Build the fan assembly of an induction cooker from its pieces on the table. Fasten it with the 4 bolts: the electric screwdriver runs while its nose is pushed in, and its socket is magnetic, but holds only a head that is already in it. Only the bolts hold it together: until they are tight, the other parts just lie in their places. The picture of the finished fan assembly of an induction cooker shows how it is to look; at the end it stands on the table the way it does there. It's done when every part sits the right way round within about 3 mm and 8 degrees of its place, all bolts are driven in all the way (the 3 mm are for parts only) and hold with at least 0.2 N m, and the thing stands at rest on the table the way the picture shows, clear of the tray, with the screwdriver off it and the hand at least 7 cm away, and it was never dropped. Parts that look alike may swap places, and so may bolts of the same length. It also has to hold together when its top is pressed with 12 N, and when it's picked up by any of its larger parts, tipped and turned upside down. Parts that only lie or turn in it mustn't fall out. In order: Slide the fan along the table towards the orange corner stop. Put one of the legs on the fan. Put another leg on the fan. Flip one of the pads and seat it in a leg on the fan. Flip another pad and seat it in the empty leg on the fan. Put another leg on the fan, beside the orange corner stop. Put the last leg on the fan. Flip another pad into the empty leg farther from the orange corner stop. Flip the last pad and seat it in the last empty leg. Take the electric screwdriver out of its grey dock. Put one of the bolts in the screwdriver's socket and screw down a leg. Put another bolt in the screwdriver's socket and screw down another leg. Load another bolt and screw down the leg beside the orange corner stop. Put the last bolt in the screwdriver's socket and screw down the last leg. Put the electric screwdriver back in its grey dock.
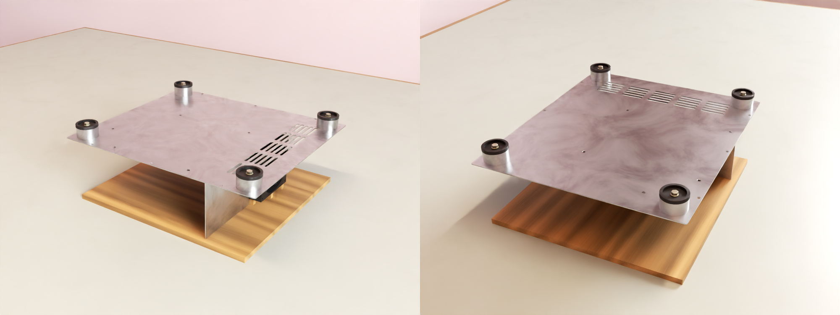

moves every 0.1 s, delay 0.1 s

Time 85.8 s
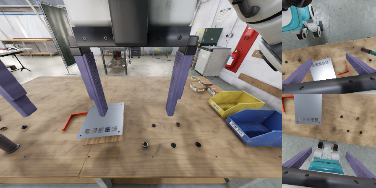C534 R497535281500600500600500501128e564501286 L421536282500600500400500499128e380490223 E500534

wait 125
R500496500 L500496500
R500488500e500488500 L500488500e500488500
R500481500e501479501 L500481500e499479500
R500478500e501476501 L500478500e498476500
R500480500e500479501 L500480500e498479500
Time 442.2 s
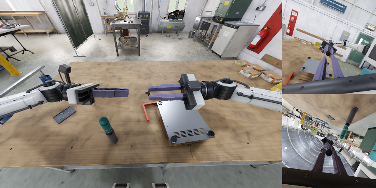C545 R508560309400509499503526404026e628538259 L485558308600503502503449414009e369545251 E500545

R511515510500500484500 L457514501497500516500
R510516509500500484500 L458516502497500517500
R511516510500500484500e495480507 L458518503496500518500
R510516510500500484500 L458519504496500519500
R510517510500500484500 L459521504497499518500
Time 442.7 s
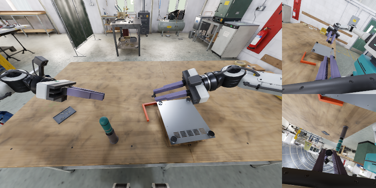C545 R514570315408539500511524404026e627529261 L460566309595532501519447417009e365538241 E500545

R510517512500500484500 L460523504497499518500
R510515512500500484500 L461523504497499518500
R510516511500500484500e486479511 L461524505497499518500
R509516510500500485500 L461524506497498518500e501499504
R509515510500500484500 L461524507497498518500
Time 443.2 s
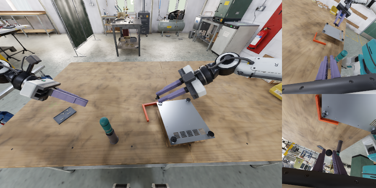C545 R520579321424565499518520404026e621519267 L438578311578562500538452421009e364536239 E500545

R509515511501500484500 L461524506498498518500
R510516511500500484500 L460527505498498518500
R510515512500501484500 L460526505498498519500
R510515512501501484500e481492513 L461525505497498519500
R510516511501500484500 L461525506498498518500e502498507
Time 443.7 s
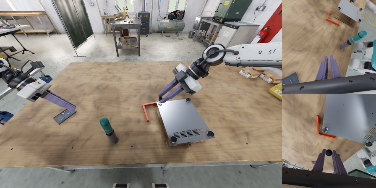C545 R525588327446584500522514403026e610509274 L416593314553585499556464425009e365535241 E500545

R510516511500500485500e478495514 L461526507499497518500
R510515511500500485500e479500514 L460525506499497518500e502499507
R511515510500500484500 L459524505498497518500
R511513511500500484500e476498514 L458521506499497518500
R511513511501500484500e477504514 L458523505499497518500
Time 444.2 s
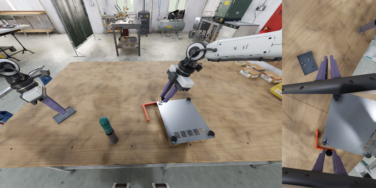C545 R531596333474597500525507404026e598506282 L393606318521598497569483430009e366534246 E500545

R511513512501500485500 L460522506500498516500
R511514512500500487500 L463519505500499512500
R510512511500500491500 L470514503500499507500
R507509509501500495500e494509506 L480509502
R505506505 L490504502
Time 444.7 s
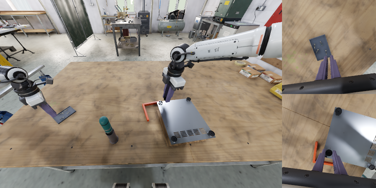C545 R537602340499600500526500404026e586508289 L372616320497600496574499432009e368536249 E500545

hold
hold
L500500500
hold
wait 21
R498501500500500499500
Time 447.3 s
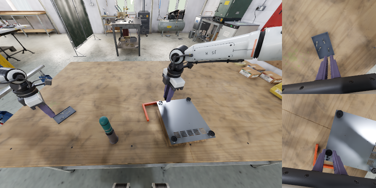C545 R538604341500600501526501404026e587510289 L370617321496600496574500432009e368536249 E500545

R496501499500500497500
R493501498502500493500
R489500498503500490500e477496506
R487500498503500487500e472500508
R485501498504500486500
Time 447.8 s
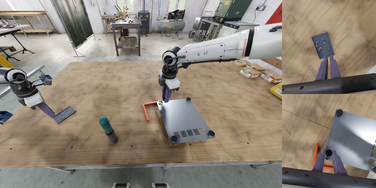C545 R535604340510599503526500404026e580509291 L370617321496600496574500432009e368536249 E500545

R488504497503500489500
R494506499502500495500
R499507500501500499500
R500506500
R500504500
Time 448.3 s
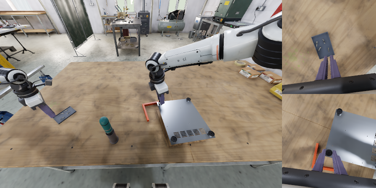C545 R530607339525596508526501403026e568510294 L370618321496600496574500432009e368536249 E500545

R500502500
R500501500
hold
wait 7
R500501500
R500502501
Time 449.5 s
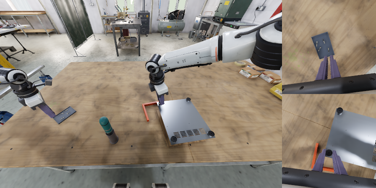C545 R530608339525596508526501404026e568511294 L370618321496600496574500432009e368536249 E500545

R500502501
R500502500
hold
R499501500
hold
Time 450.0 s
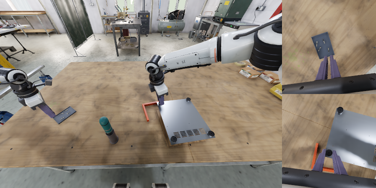C545 R530609340525596508526501404026e568511294 L370618321496600496574500432009e368536249 E500545

R498500500499500501500
R498500500498500504500
R499501500498500508500
R499501500498500510500
R499502499497500511500
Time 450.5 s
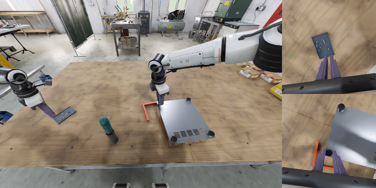C545 R530610340517598505526501404026e571512294 L370618321496600496574500432009e368536249 E500545

R498502499497500511500
R498502500497500510500
R499502500498500506500
R500501500499500503500
R501501500
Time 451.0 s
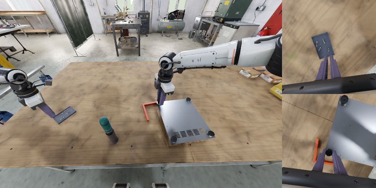C545 R529610340501600501526500404026e581515293 L370618321496600496574500432009e368536249 E500545

hold
R503501500
hold
hold
hold
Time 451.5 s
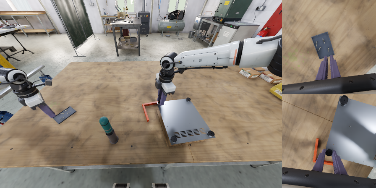C545 R530610340500600501526500404026e582515293 L370618321496600496574500432009e368536249 E500545

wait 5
R501501501500500500515
R501501501500500500510
hold
hold
R499499500
hold
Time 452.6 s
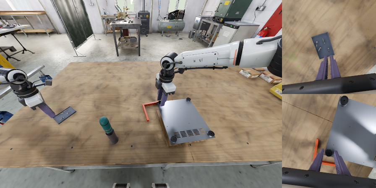C545 R530610340500600500526500404036e582516293 L370618321496600496574500432009e368536249 E500545

hold
R500500500
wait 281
R500497500
R500495499
R500496499e505506500
Re508516501
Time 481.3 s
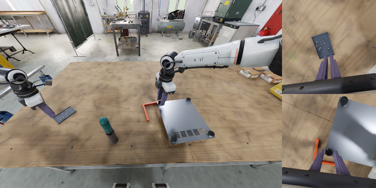C545 R530609339500600501526500404036e582515292 L370618321496600496574500432009e368536249 E500545

Re509521501
Re508522501
Re507522501 Le500496500
R500499500500500500524e506520501
R500490500 Le500499500
